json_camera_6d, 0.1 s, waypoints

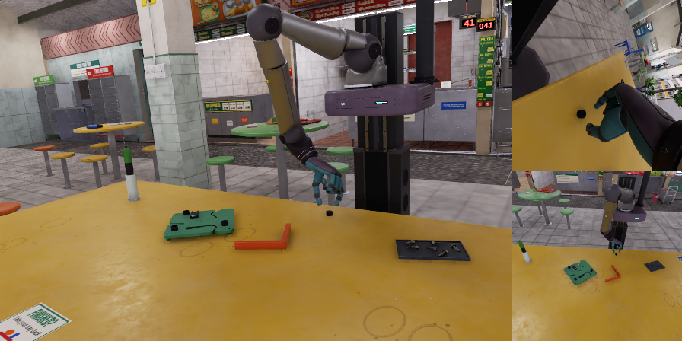R 219 92 1213, -3 99 -13, 95 -1 -32, 21, tips 15 22 124, 16 72 125, 6 43 74, -9 40 66, -21 39 59. Base. Camera 421, -8 -97 -22
{"arm": {"position": [0.219, 0.092, 1.213], "rotation": [0.313, 0.135, 0.940, 0.949, -0.009, -0.315], "gripper": 0.021, "thumb": [0.015, 0.022, 0.124], "index": [0.016, 0.072, 0.125], "middle": [0.006, 0.043, 0.074], "ring": [-0.009, 0.040, 0.066], "little": [-0.021, 0.039, 0.059]}, "base": [0.000, 0.000, 0.000]}

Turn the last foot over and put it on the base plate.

{"arm": {"position": [0.222, 0.098, 1.216], "rotation": [0.306, 0.283, 0.909, 0.949, -0.012, -0.316], "gripper": 0.021, "thumb": [0.015, 0.022, 0.124], "index": [0.015, 0.072, 0.126], "middle": [0.006, 0.044, 0.074], "ring": [-0.010, 0.040, 0.066], "little": [-0.021, 0.039, 0.059]}, "base": [0.000, 0.000, 0.000]}
